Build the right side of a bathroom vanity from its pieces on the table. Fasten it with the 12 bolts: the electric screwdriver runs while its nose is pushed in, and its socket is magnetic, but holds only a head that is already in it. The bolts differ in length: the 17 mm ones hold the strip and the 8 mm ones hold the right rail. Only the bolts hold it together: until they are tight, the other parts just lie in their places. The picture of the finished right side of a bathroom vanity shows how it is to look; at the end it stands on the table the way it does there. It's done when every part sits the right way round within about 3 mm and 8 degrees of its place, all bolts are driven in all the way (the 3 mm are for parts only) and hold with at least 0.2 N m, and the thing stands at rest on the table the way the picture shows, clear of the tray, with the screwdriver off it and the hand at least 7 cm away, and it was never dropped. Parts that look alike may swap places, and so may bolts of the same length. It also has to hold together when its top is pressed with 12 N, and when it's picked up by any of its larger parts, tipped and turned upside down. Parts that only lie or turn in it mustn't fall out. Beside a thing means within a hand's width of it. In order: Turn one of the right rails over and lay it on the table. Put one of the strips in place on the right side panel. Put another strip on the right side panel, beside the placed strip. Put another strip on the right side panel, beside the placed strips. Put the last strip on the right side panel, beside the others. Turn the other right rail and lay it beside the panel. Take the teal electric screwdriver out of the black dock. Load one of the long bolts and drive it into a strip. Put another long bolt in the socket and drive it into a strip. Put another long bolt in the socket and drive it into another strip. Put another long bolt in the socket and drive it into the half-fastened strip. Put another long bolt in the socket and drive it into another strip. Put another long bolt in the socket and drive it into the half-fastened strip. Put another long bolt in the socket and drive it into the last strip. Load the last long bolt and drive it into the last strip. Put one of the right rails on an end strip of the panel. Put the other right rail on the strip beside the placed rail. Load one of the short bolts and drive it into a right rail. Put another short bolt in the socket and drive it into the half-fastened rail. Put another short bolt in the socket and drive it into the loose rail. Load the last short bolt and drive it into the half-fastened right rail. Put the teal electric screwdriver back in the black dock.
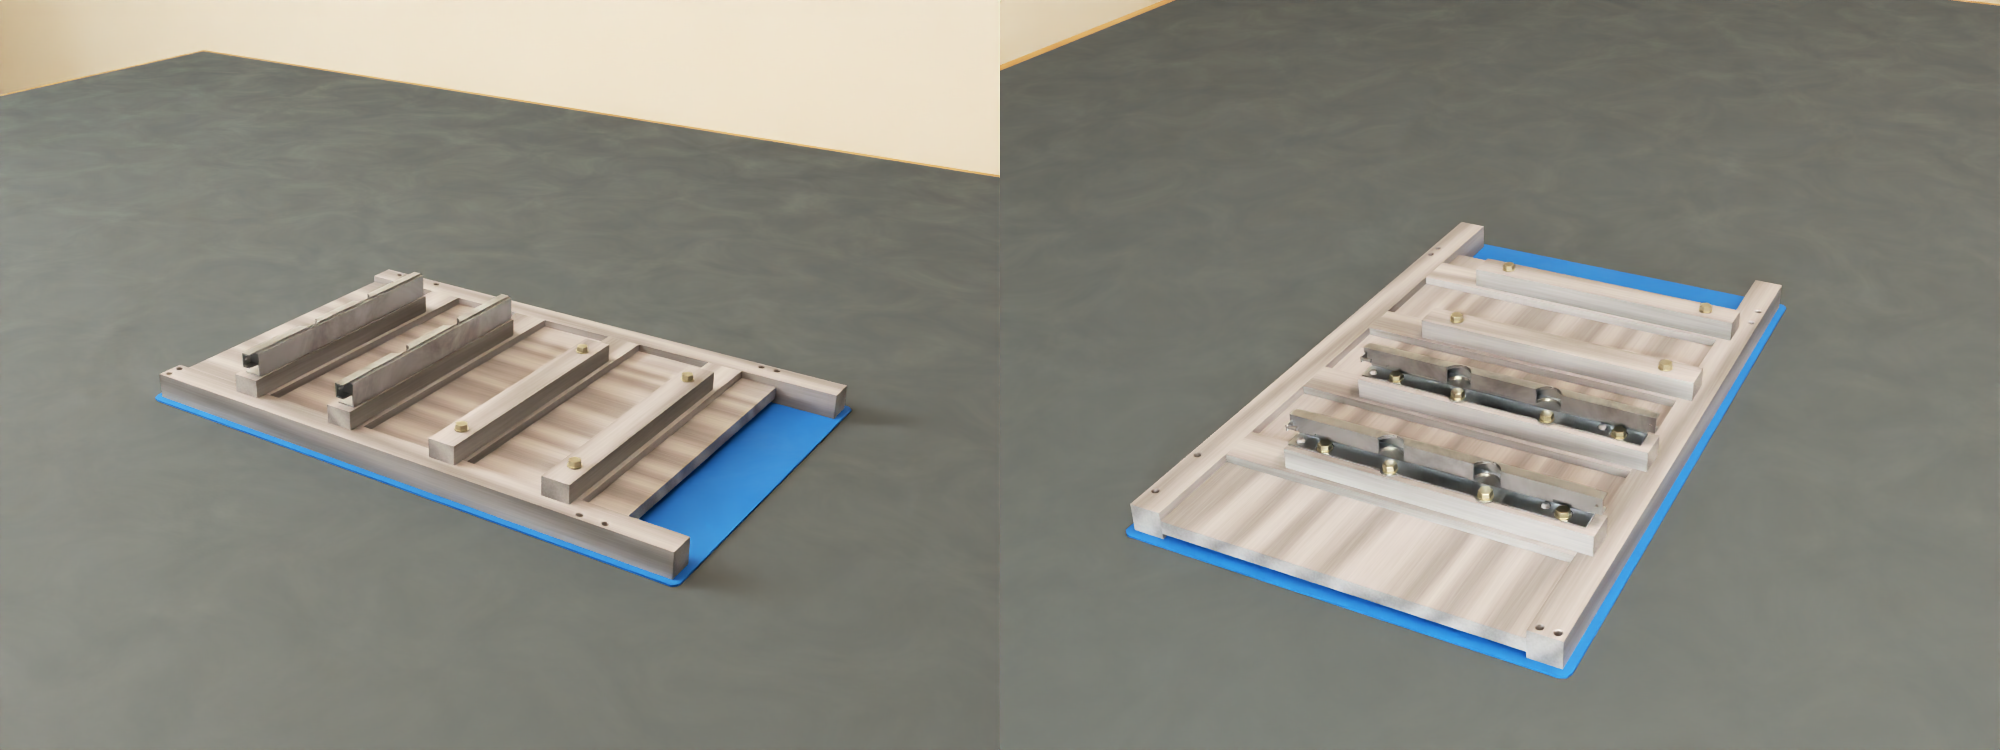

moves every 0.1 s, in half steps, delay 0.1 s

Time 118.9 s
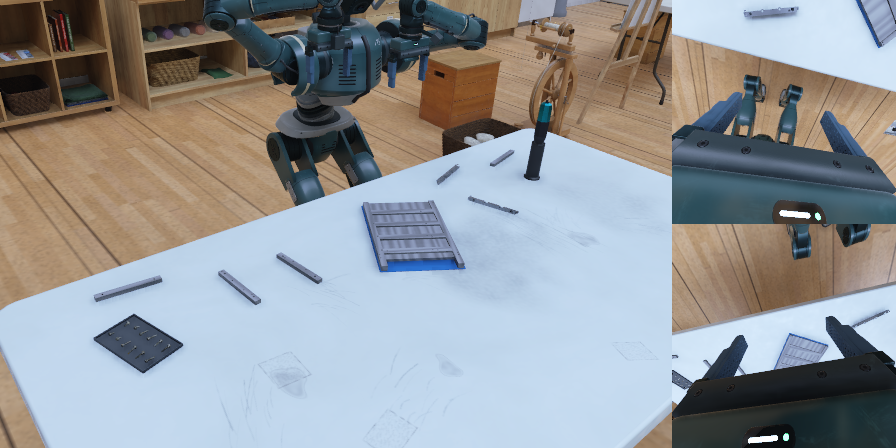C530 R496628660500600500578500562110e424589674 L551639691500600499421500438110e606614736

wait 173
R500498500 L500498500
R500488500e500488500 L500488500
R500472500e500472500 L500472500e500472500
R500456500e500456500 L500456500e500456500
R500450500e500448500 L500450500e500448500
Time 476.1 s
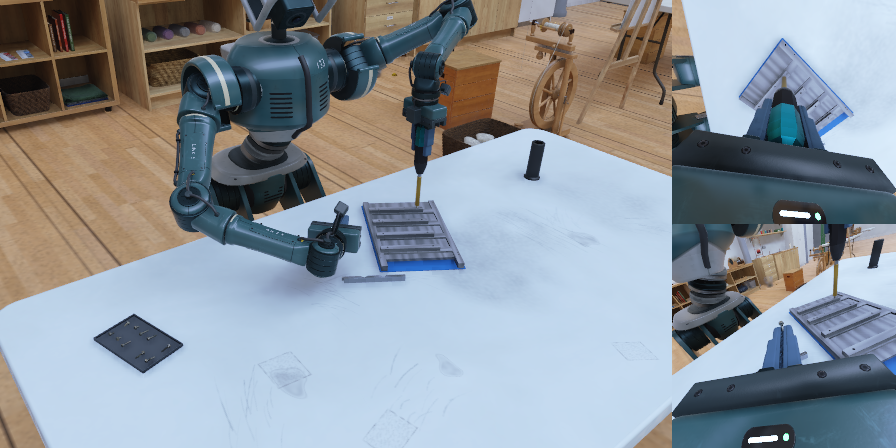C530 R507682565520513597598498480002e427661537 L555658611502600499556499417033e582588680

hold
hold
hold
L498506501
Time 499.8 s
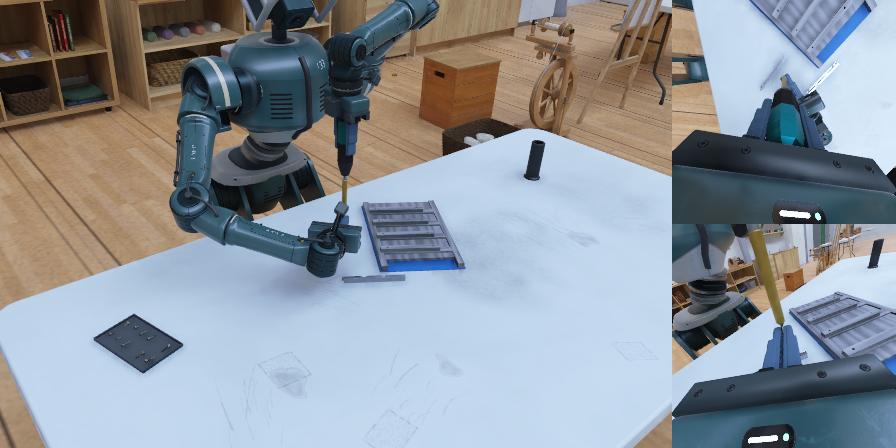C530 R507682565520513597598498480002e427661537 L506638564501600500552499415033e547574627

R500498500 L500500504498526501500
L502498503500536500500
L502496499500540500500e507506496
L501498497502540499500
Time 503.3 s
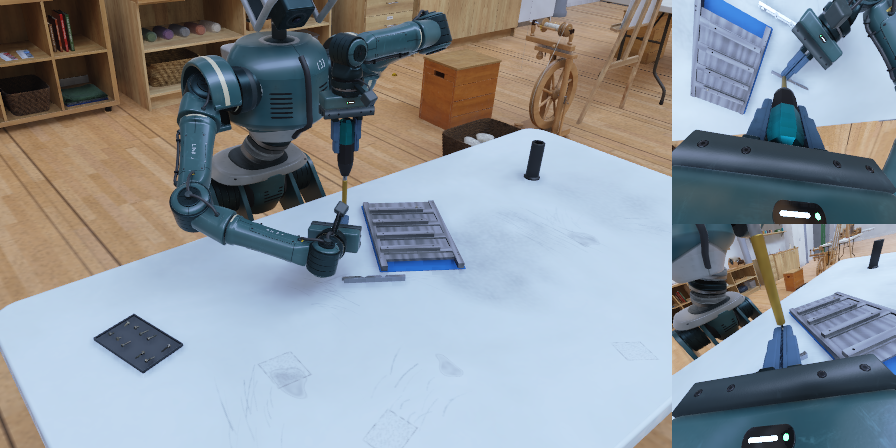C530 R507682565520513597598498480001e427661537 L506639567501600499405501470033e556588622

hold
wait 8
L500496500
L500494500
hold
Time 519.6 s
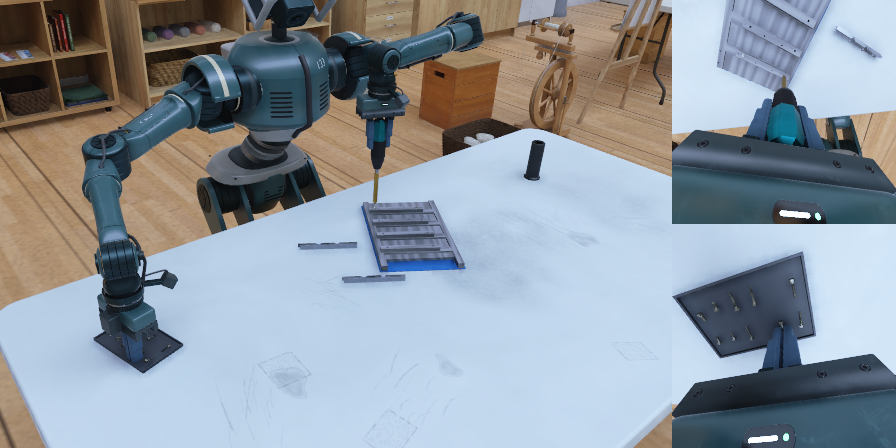C530 R410704468500600500578500437002e386635538 L527655611500600500405500470033e584595660

L500504500
L500504500
L499502498
hold
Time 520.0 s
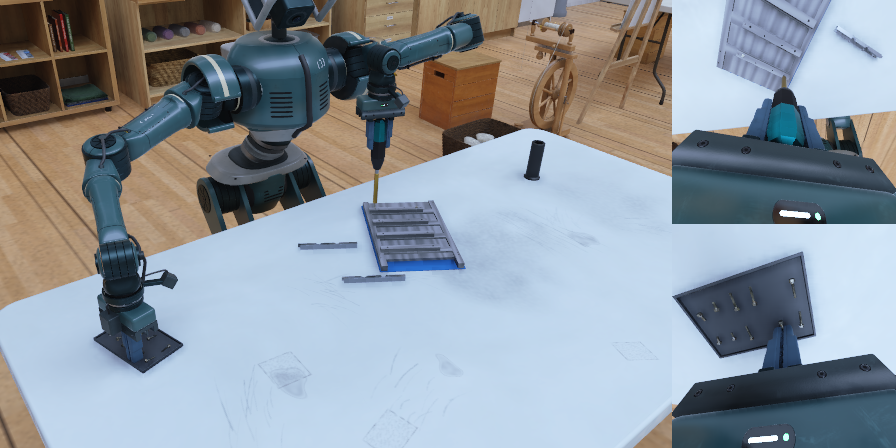C530 R410704468500600500578500437002e386635538 L527655611500600500405500470033e584596660

hold
hold
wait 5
L500498500
L500496500
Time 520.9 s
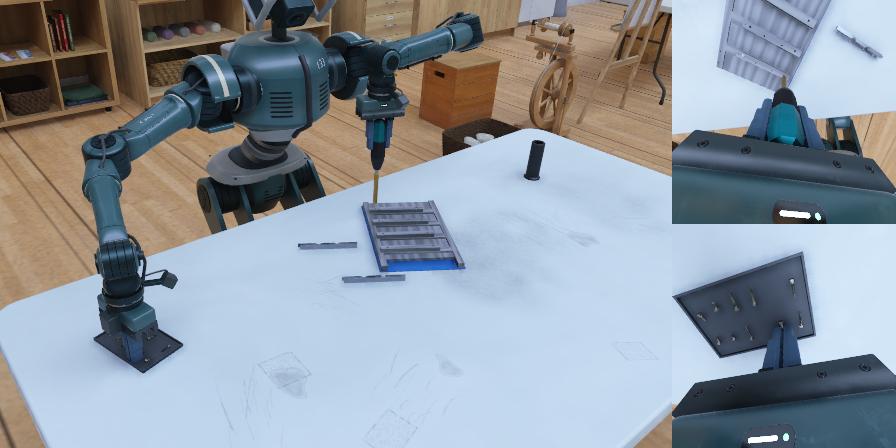C530 R410704468500600500578500437002e386635538 L527655611500600500405500470033e584596660

L499494498
hold
L499500498
L500504500
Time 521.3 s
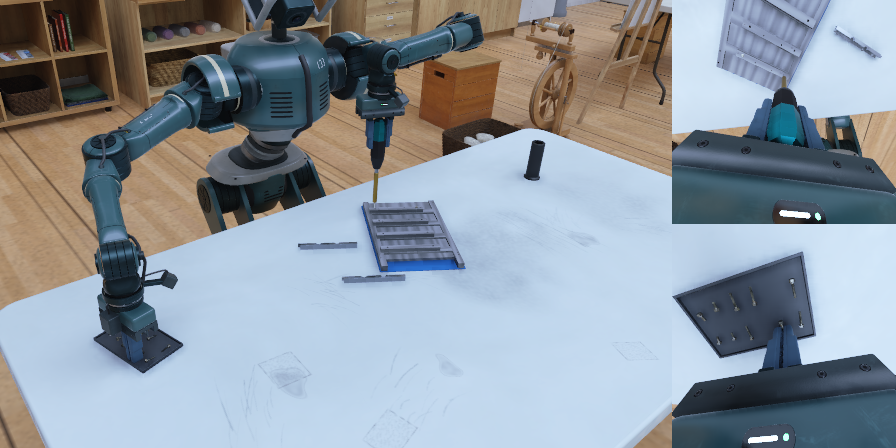C530 R410704468500600500578500437002e386635538 L527655611500600500405500470033e584596660

L500504500
hold
hold
hold
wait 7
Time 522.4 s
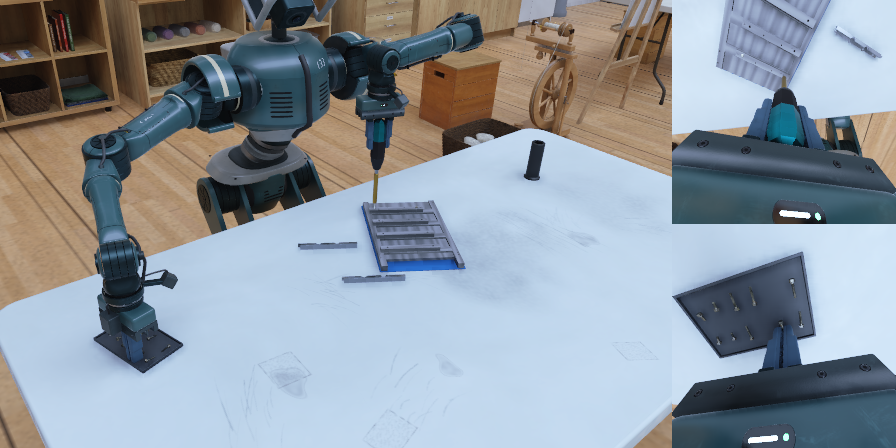C530 R410704468500600500578500437002e386635538 L527655611500600499405500470033e584596660

L499498498
L501494497
hold
hold
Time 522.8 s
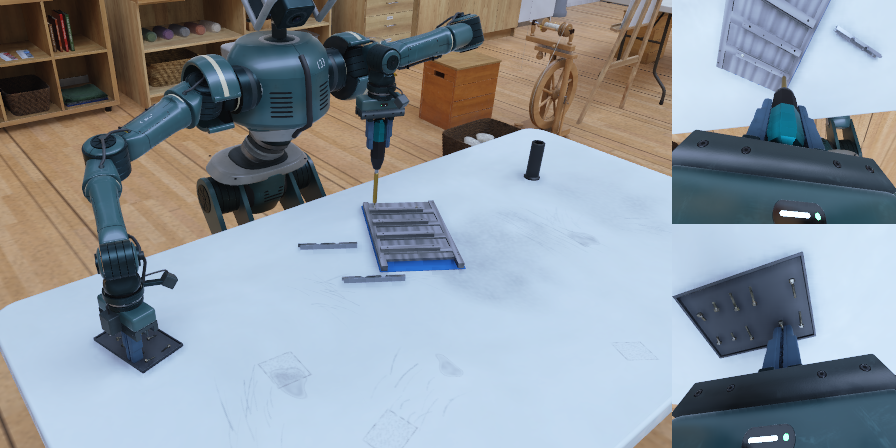C530 R410704468500600500578500437002e386635538 L527655611500600500405500470033e584596660

L502500499
L502502499
L499502498
hold
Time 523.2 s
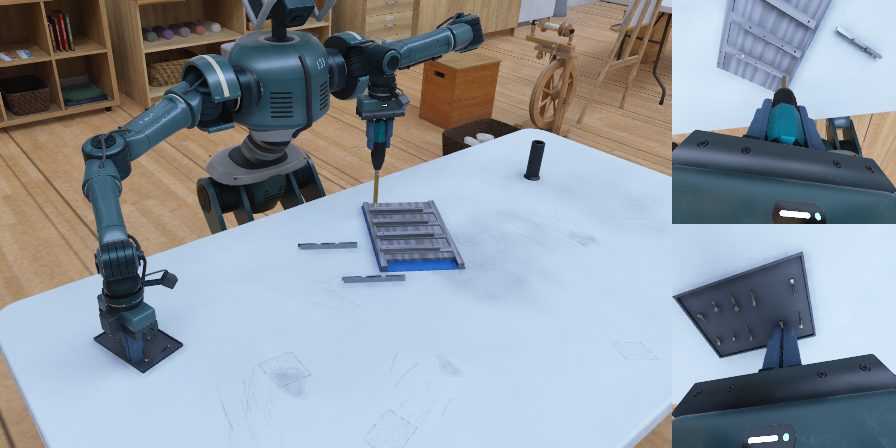C530 R410704468500600500578500437002e386635538 L528655611500600499405500470033e584596660

hold
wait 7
L500498500
L501496497
L501494497
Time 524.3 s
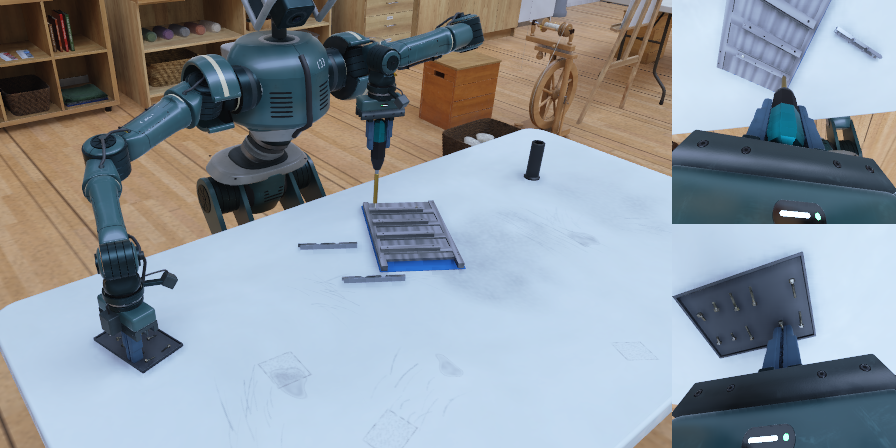C530 R410704468500600500578500437002e386635538 L527655611501600500405500470033e584596660

hold
L500500500
L500504500
L500504500
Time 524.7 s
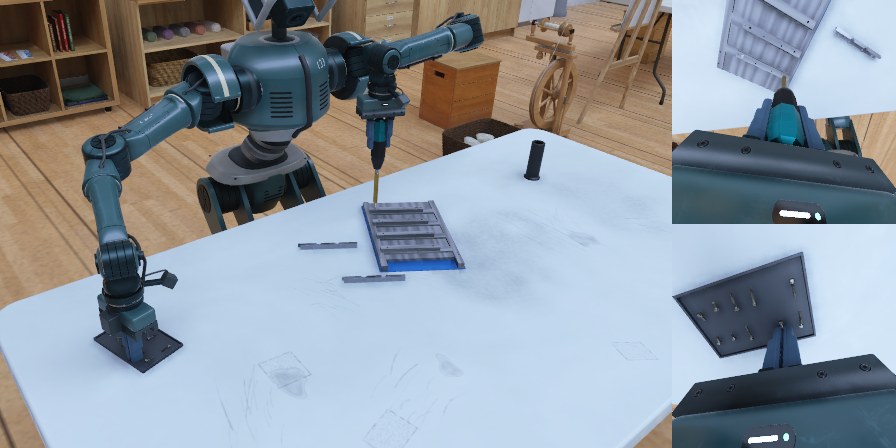C530 R410704468500600500578500437002e386635538 L528655611500600499405500470033e584596660

hold
hold
hold
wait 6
L500498500
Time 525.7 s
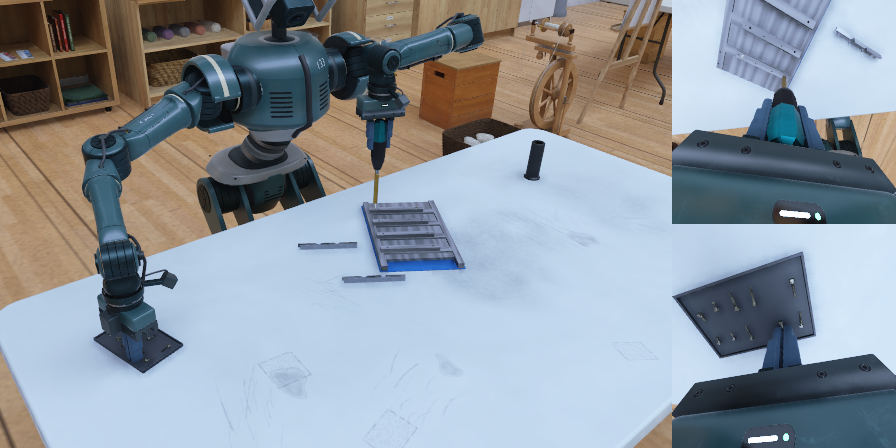C530 R410704468500600500578500437002e386635538 L528655611500600499405500470033e584596660

L500494500
hold
hold
L499500498
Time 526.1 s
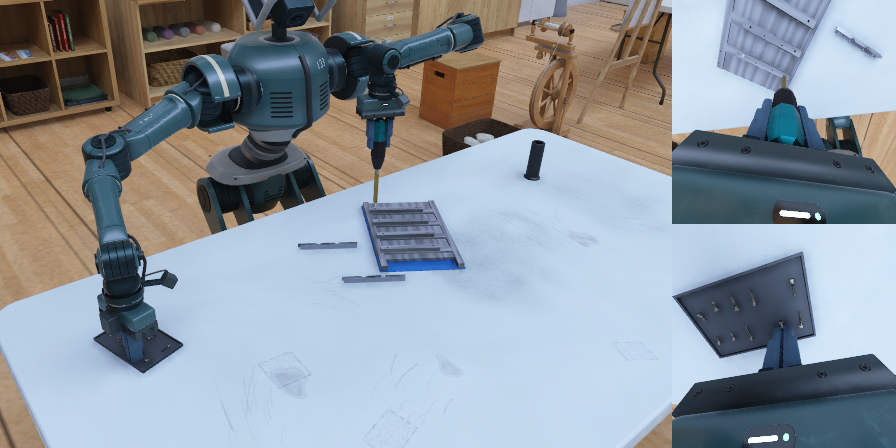C530 R410704468500600500578500437002e386635538 L528655611500600500405500470033e584596660

L499502498
L499502498
hold
L500500500
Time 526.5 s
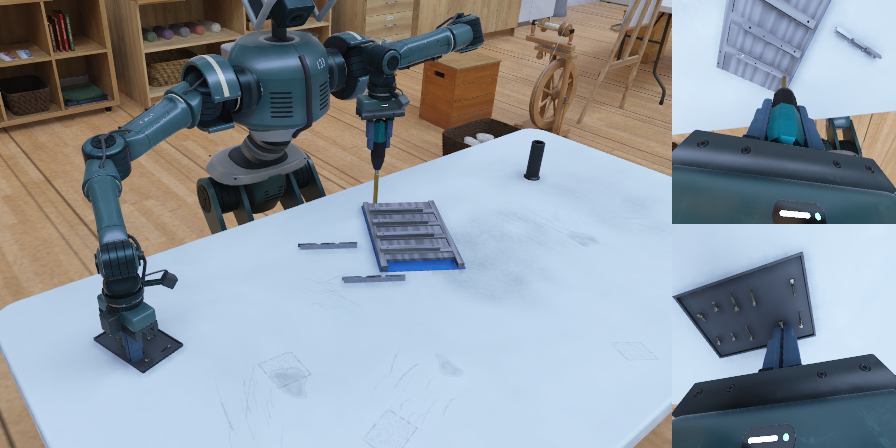C530 R410704468500600500578500437002e386635538 L527655611500600500405500470033e584596660

hold
hold
hold
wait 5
L500496500
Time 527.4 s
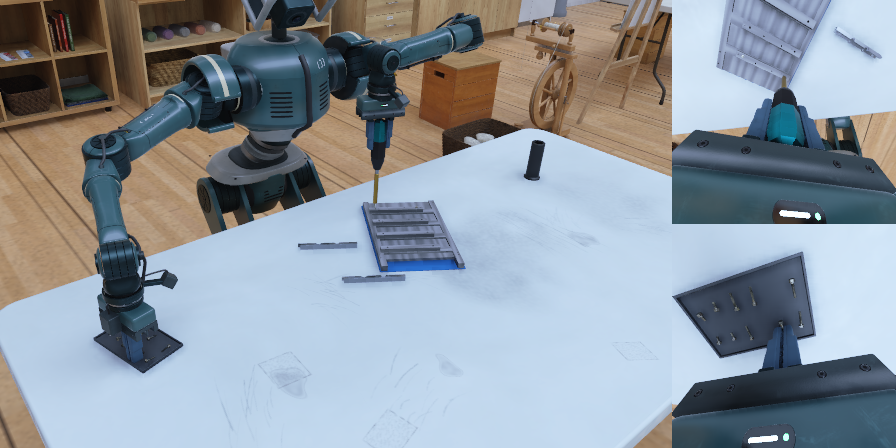C530 R410704468500600500578500437002e386635538 L527655611500600499405500470033e584596660

L500494500
L501494497
hold
L499502498
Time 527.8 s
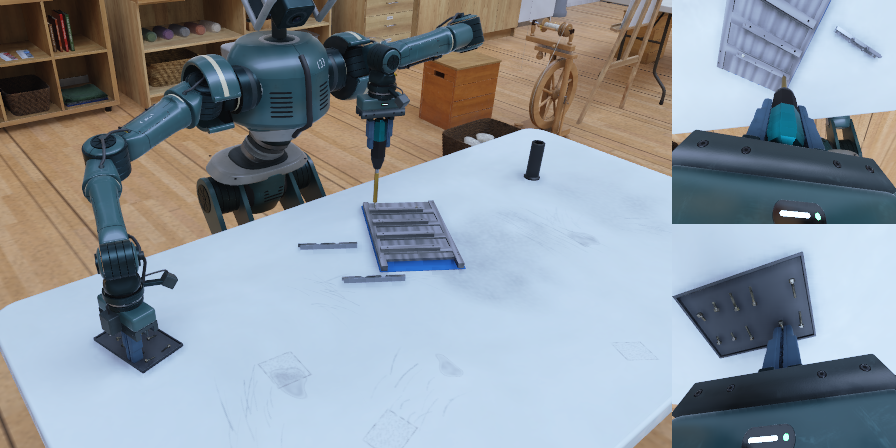C530 R410704468500600500578500437002e386635538 L528655611500600500405500470033e584596660

L500506500
hold
hold
hold
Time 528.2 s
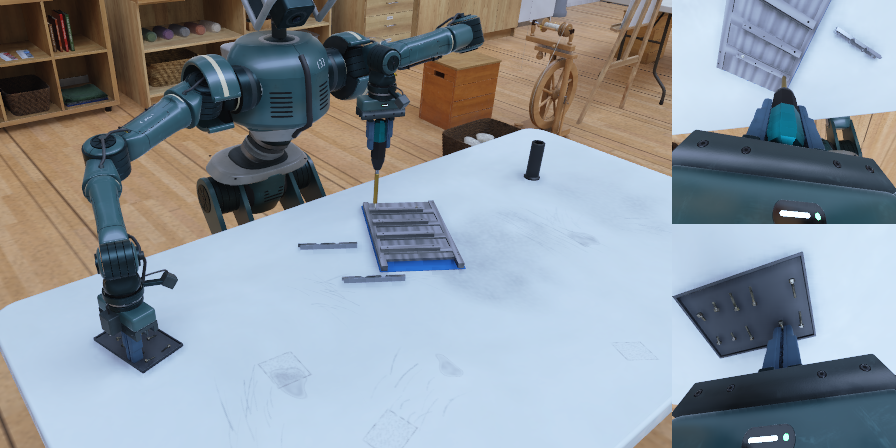C530 R410704468500600500578500437002e386635538 L528655611500600499405500470033e584596660

hold
hold
hold
hold
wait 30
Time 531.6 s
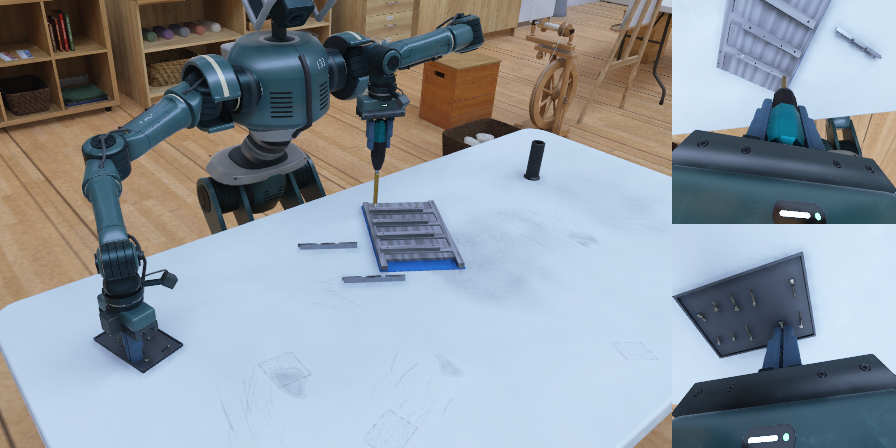C530 R410704468500600500578500437002e386635538 L528655611500600499405500470033e584596660

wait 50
L501498497
L501494497
hold
hold
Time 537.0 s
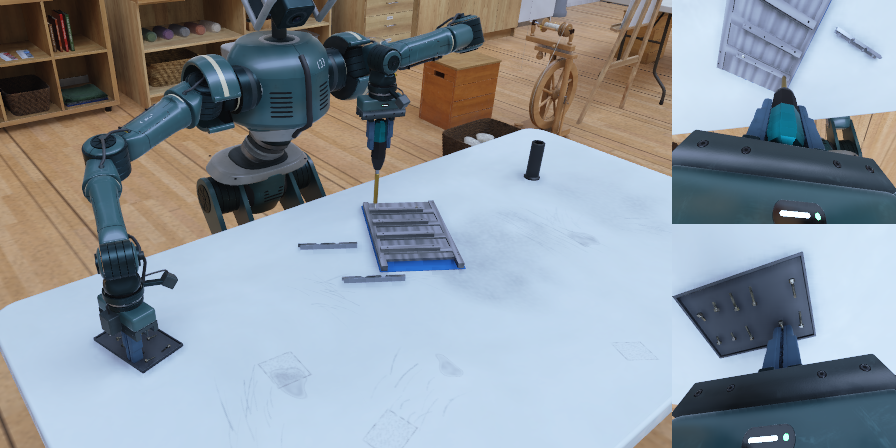C530 R410704468500600500578500437002e386635538 L528655611500600500405500470033e584596660

L499500498
L499504498
hold
hold
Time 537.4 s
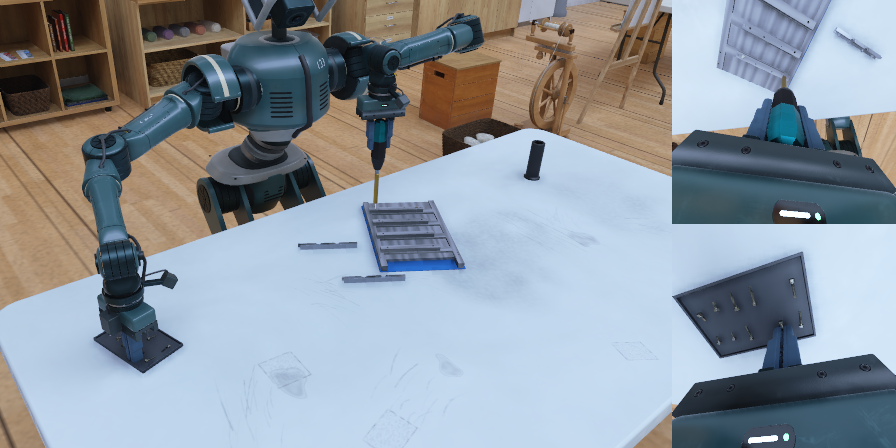C530 R410704468500600500578500437002e386635538 L528655610500600500405500470033e584597660

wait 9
L500500500
L500504500
L500506500
L499506498
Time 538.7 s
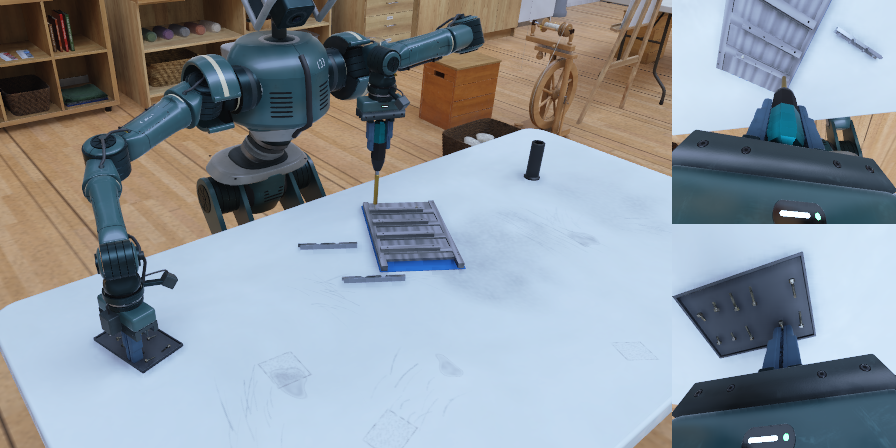C530 R410704468500600500578500437002e386635538 L528656611500600500405500470033e584597660

L499506498
L499504498
L500502500
L499500503
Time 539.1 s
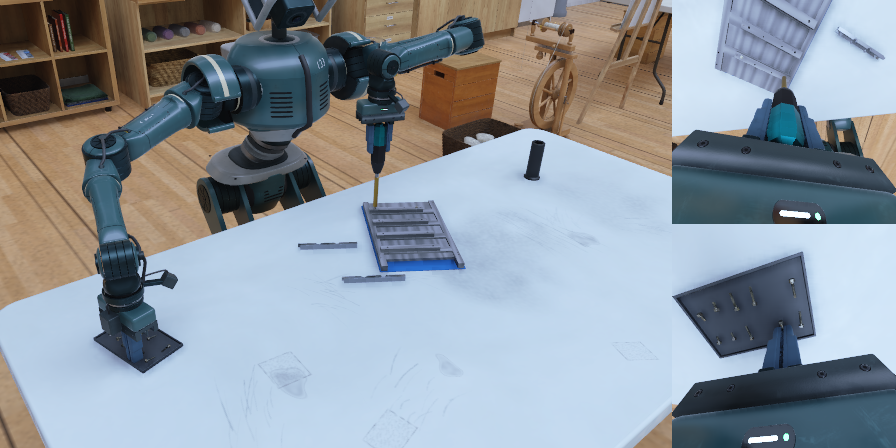C530 R410704468500600500578500437002e386635538 L528658610500600500405500470033e584597659

L498500501e497496507
Re499500498 L500500496
L500500493
L498498497
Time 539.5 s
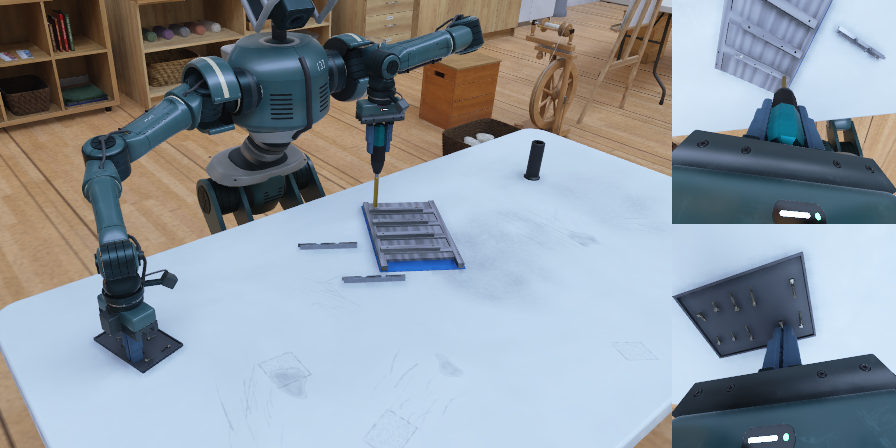C530 R410704468500600500578500437002e385635538 L528658611501600500405501470033e584597660

L498498501
L502498503
L504498502
hold
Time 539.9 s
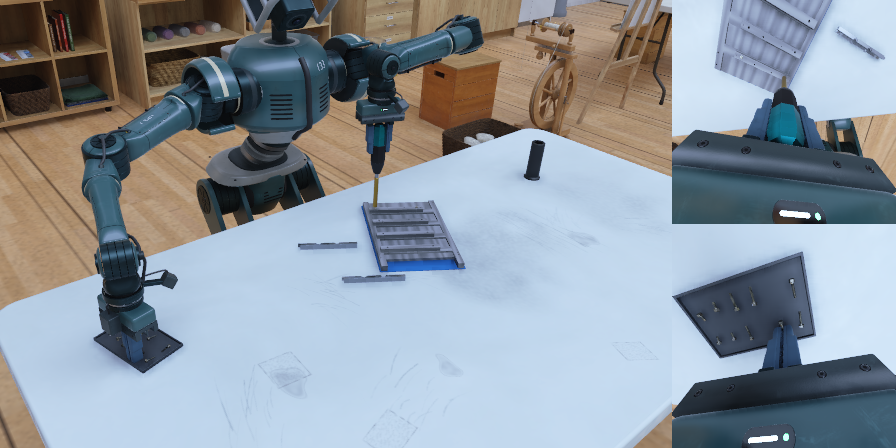C530 R410704468500600500578500437002e385635538 L528658611500600500405500470033e584597660

L499498498
hold
hold
hold
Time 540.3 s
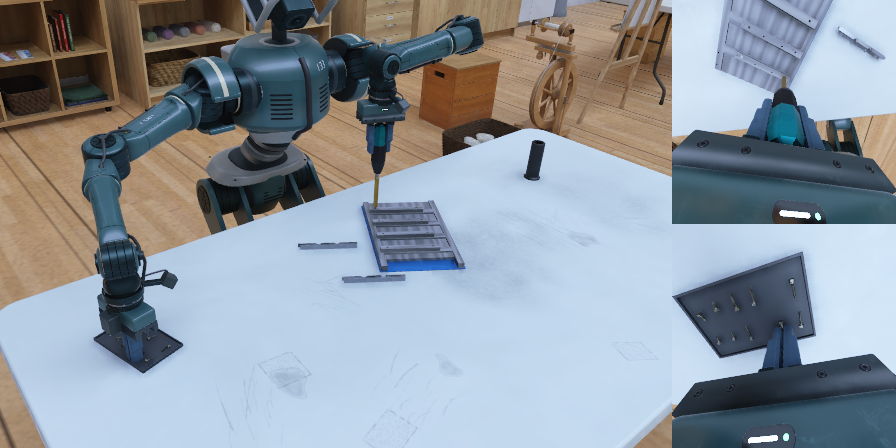C530 R410704468500600500578500437002e385635538 L528658611500600500405500470033e584597660

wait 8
L497500499
hold
L496500500
L497500499
L501500495
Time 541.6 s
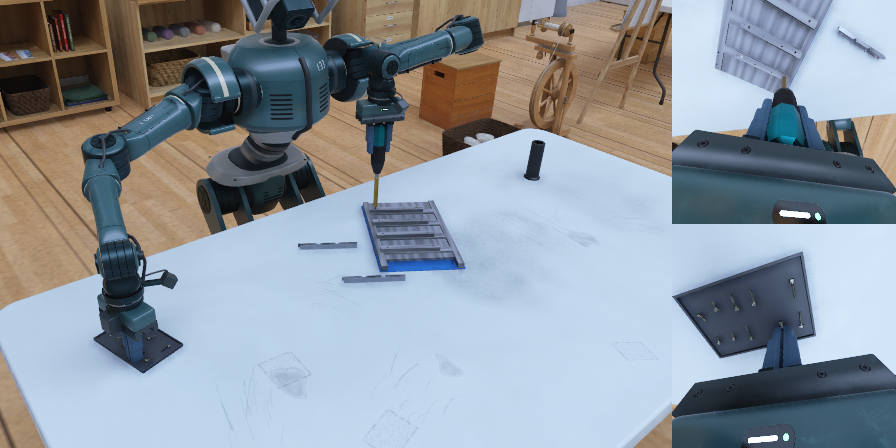C530 R410704468500600500578500437002e385635538 L527658611501600500405501470033e584597660

L504500495
L502500503
L499500505
L495502499
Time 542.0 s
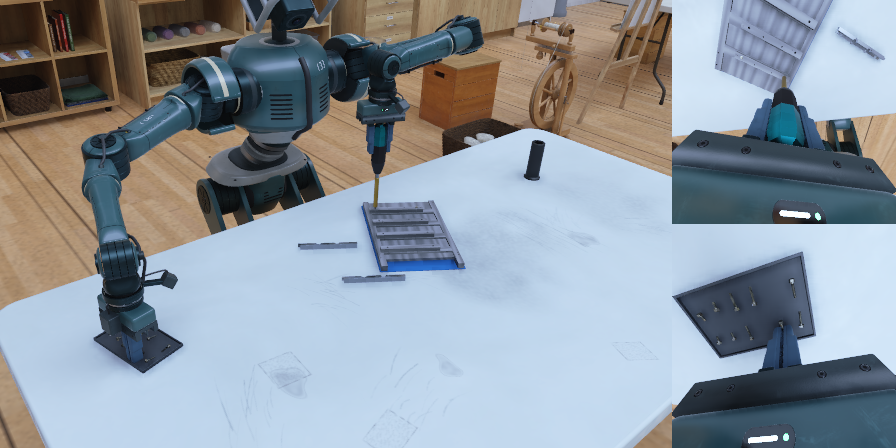C530 R410704468500600500578500437002e385635538 L528658611500600500405500470033e584597660

L497502495
L503502498
hold
L501502502
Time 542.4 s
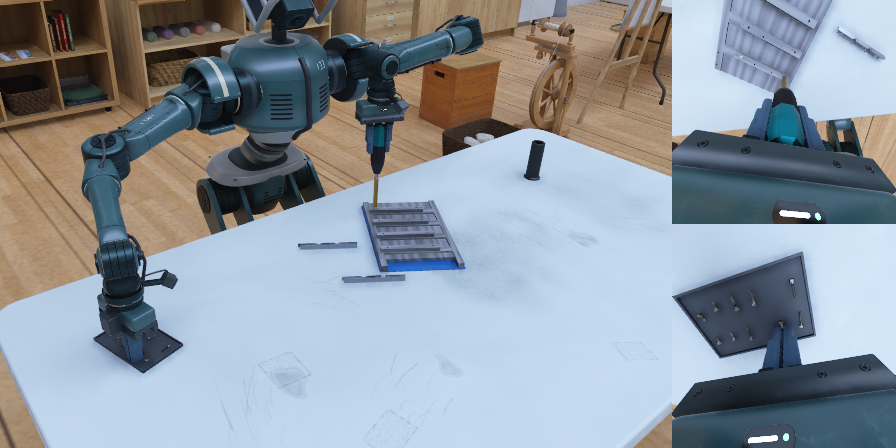C530 R410704468500600500578500437002e385635538 L528658611500600500405500470033e584598660

L497502499
hold
hold
L499500498
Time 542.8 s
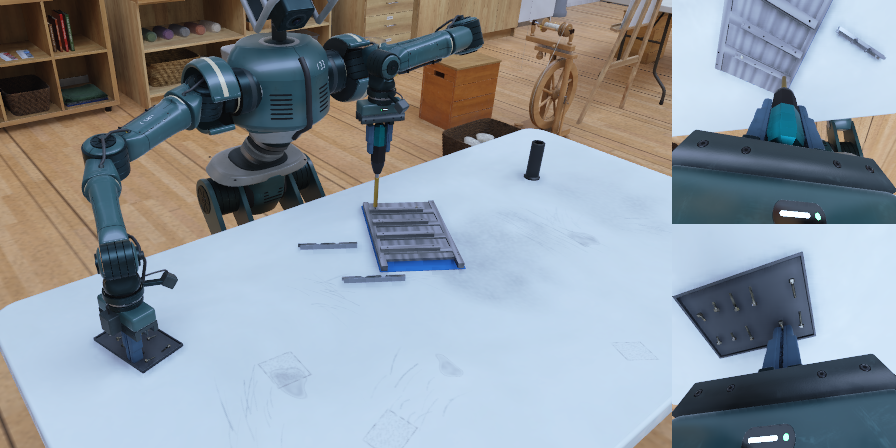C530 R410704468500600500578500437002e385635538 L528658611501600500405501470033e584597660

hold
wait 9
R502500499 L499502498
R503490501 L499504498
R504474502 L499506498498500501500
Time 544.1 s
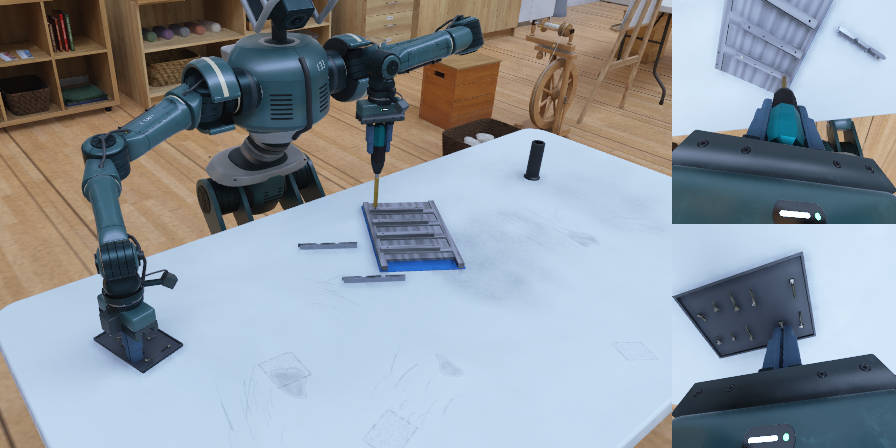C530 R410704468500600500578500437002e385635538 L528658611501600500405501470033e584597660

R507454508503498498500 L500510500
R518446517508496498500 L500510500
R542454538517494497500
R562468561527492495500
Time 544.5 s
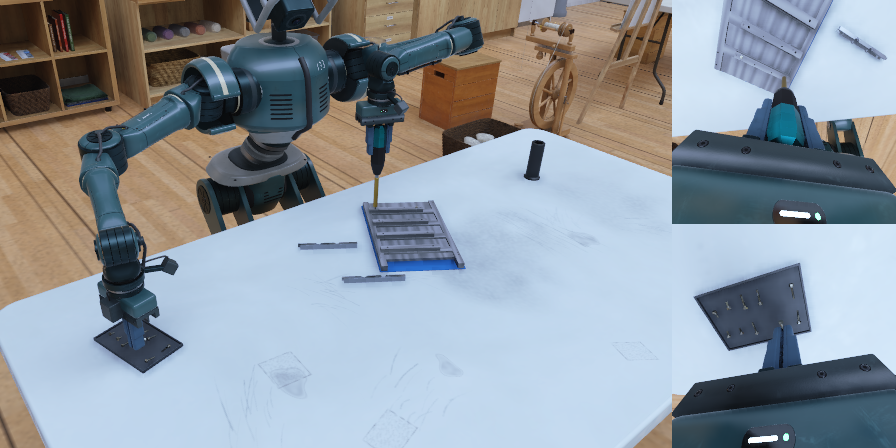C530 R412696470501600502579500438002e384632539 L527659611501600500405501470033e584598659

R575478578533490492500
R579482585534488491500
R583484588536488490500
R587484586535488488500 L500506500
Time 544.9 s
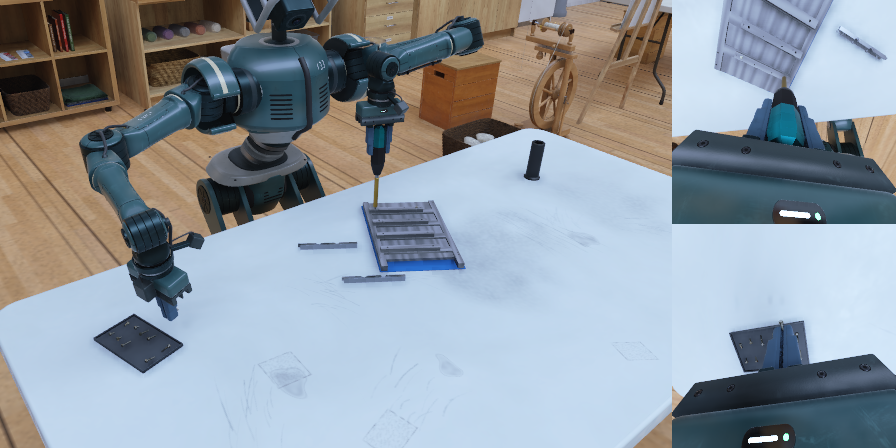C530 R429690488506596526584510446002e387632537 L527659611501600500405501470033e584598659

R583484583535490488500
R583482583535490488500 L500508500
R585484582534490487500
R584488580534490487500e533512489
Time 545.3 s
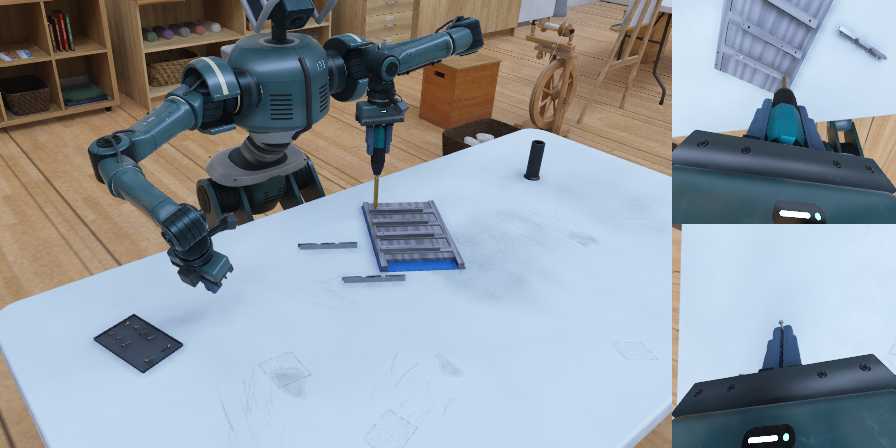C530 R444686503510588547588514455002e391634535 L528659611501600499405501470033e584598660

R584490580534492487500
R583492579533492485500
R581494580535492484500 L499508498
R578492579535494484500
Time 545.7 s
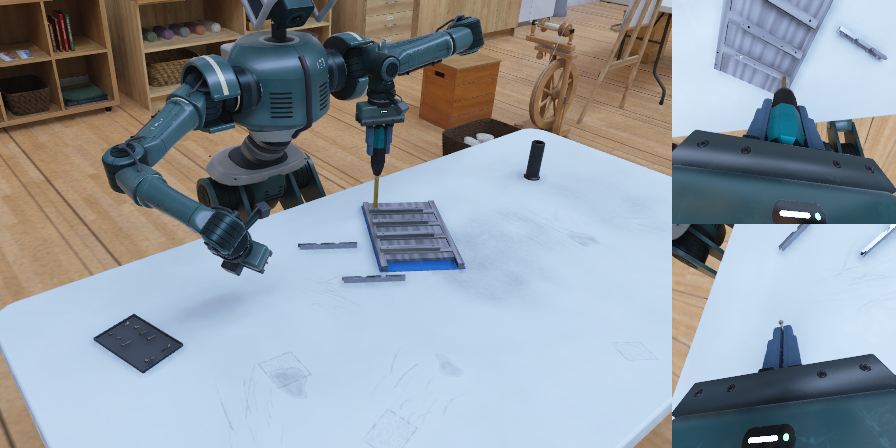C530 R462684521514573567593515465002e398638533 L528659611501600499405501470033e584598659

R579492581532494483500
R581492580532494483500
R584496580532494483500e547534500
R583500579532496483500
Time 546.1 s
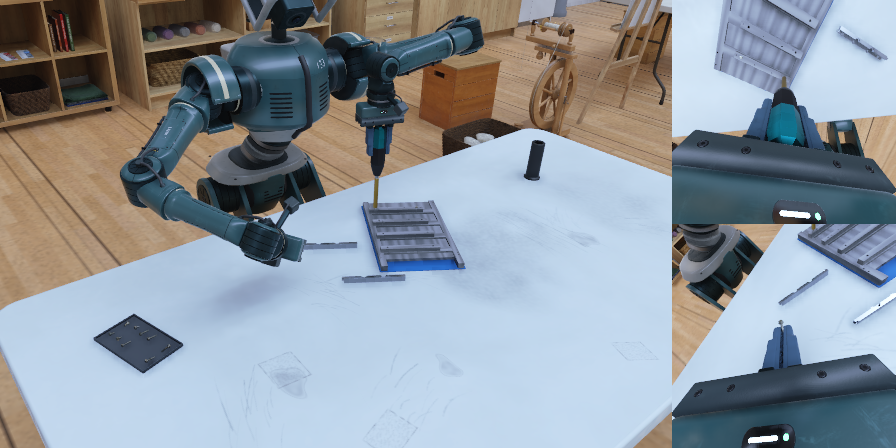C530 R479683538517552583596511473002e407645532 L527659611501600500405501470033e584598659

R581502577532496483500
R579502574531496481500 L500506500
R575502569527498483500
R561500559524500486500
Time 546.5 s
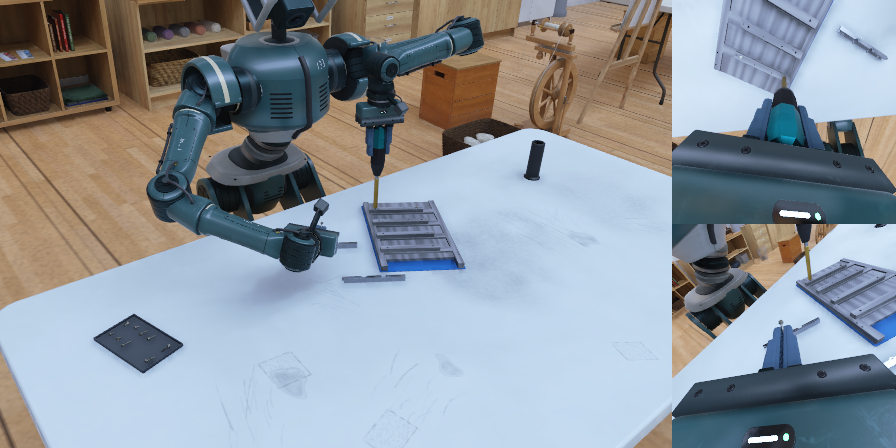C530 R496683555519529594598504479002e419654534 L527659611501600500405501470033e584598659

R545500543517500490500
R529500529512500493500e523514507 L499506498
R517500516507500496500
R506500506
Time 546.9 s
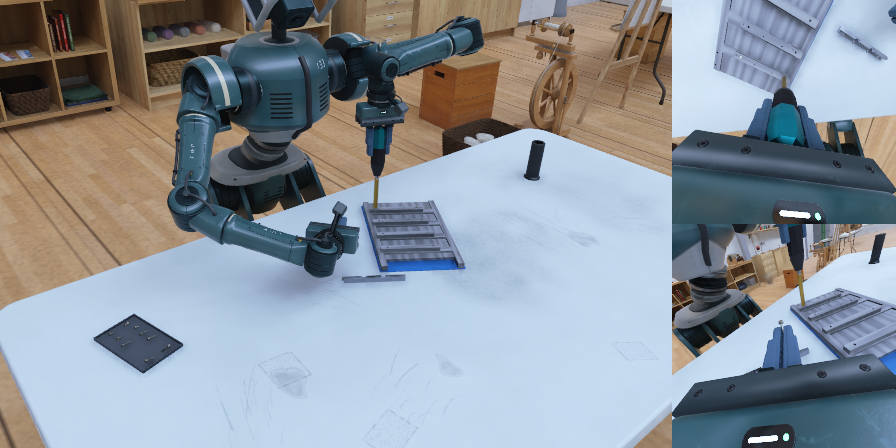C530 R507683565520514597598499480002e426661537 L528659611501600499405501470033e584598659

L500506500
R500500500
hold
hold
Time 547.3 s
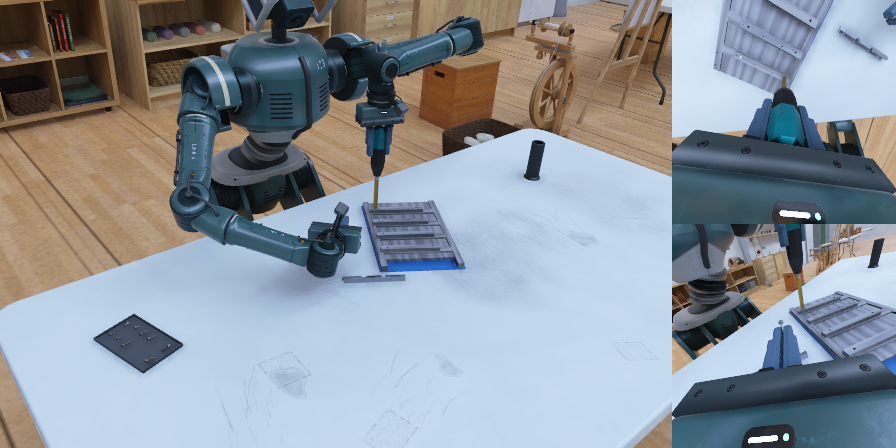C530 R507683566520513597598499480002e427661537 L528660611501600499405501470033e584598659

hold
L500506500
hold
hold
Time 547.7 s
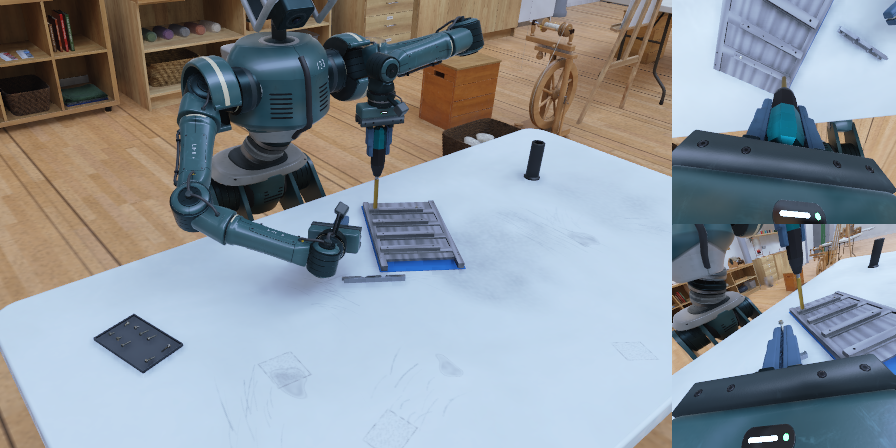C530 R507683566520513597598499480002e427661537 L528660611501600499405501470033e584598659

L499506498
hold
hold
hold
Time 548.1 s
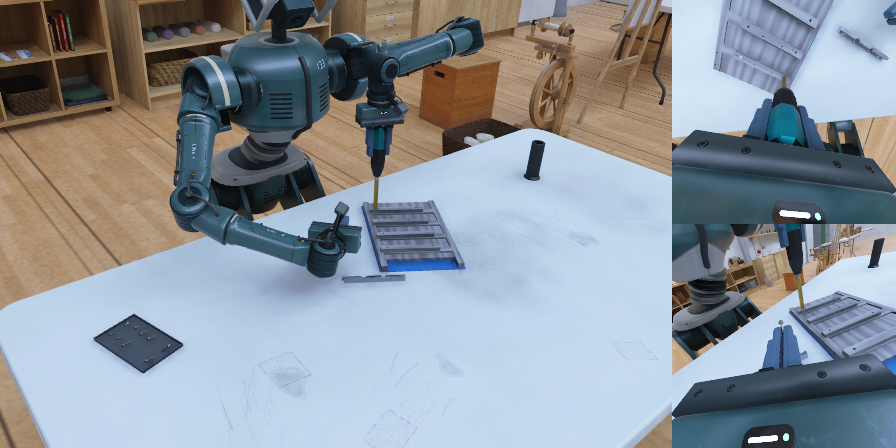C530 R507683566520513597598499480002e427661537 L527660611501600499405501470033e584598659

L499506498
hold
hold
L500506500
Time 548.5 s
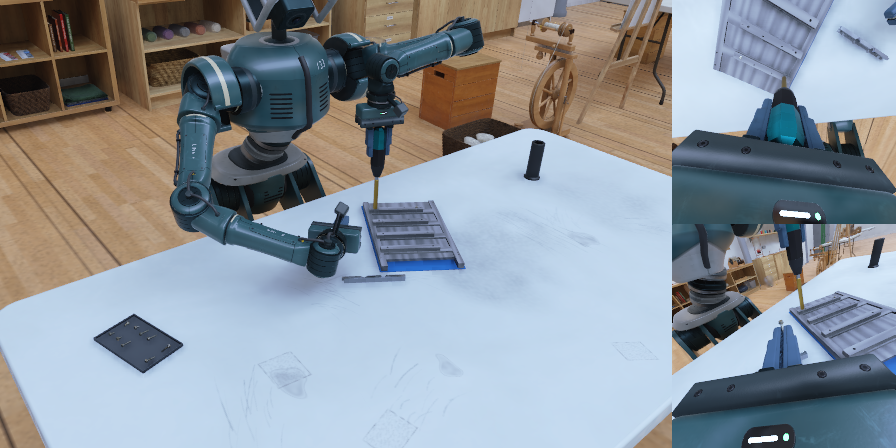C530 R507683566520513597598499480002e427661537 L527660611501600500405501470033e584598659

hold
hold
hold
hold
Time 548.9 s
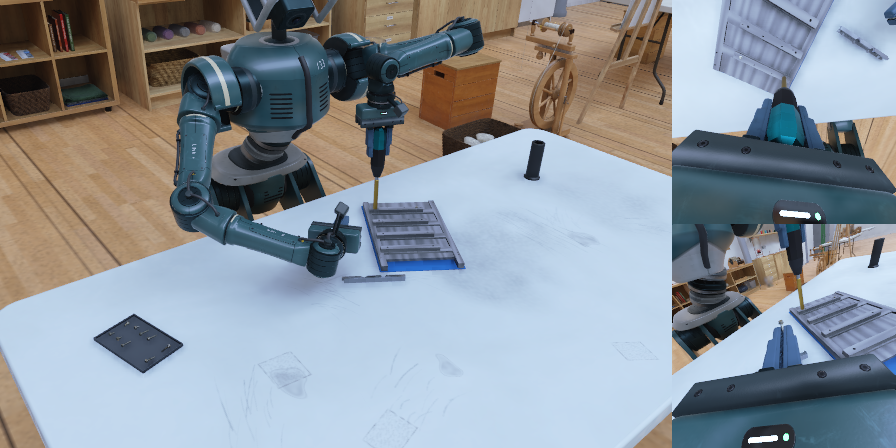C530 R507683566520513597598499480002e427661537 L528660611501600499405501470033e584598659

hold
hold
hold
L499504498498500501500
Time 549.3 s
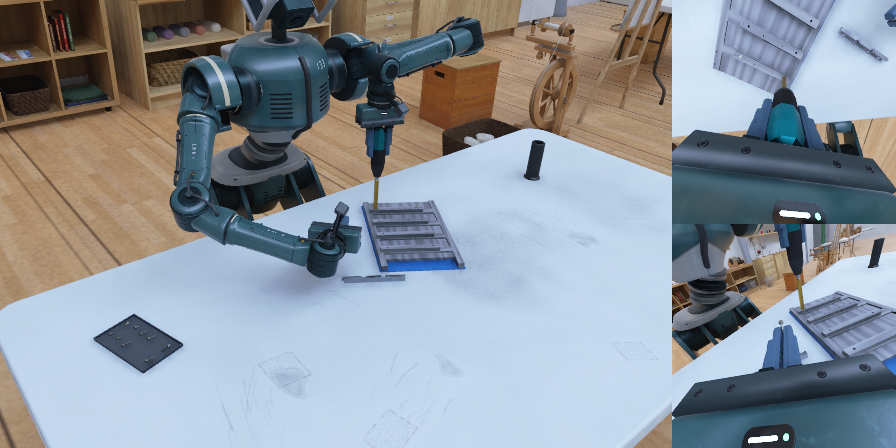C530 R507683566520513597598499480002e427661537 L528660611501600499405501469033e584598659

L499500498499494503500
L499496498499492503500
L499496498
L499498498498498501500
